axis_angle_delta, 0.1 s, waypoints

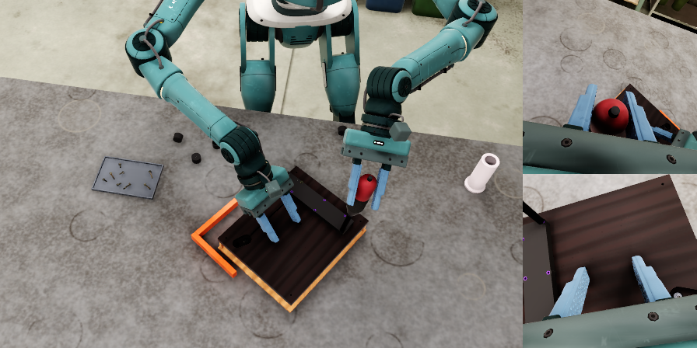R 649 -138 826, 48 39 -79, 63 -78 0, 56. L 701 -8 1006, 73 -26 -63, -26 -96 9, 33. Base. Camera 1154 -239 1830, -54 6 -84, 10 100 0

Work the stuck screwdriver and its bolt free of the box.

right position: 0.1 -0.1 -1.6; rotation: -0.64 0.77 -0.03 1.3
left position: 0.2 0.4 -0.4; rotation: 0.25 -0.95 0.19 1.3; gripper: 1.0
base: 0.0 0.0 0.0
